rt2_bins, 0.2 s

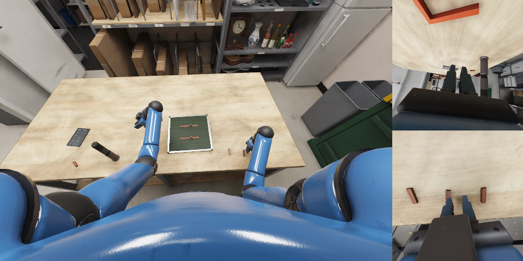R 413 -376 44, -1 0 -100, 9 -100 0, 24. L 579 347 148, -2 71 -70, -100 -2 0, 14. Base. Camera 98 -4 848, 52 -3 -86, -6 -100 0

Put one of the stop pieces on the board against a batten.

0 120 109 125 128 127 127 190 128 128 128 128 128 128 218 128 128 128
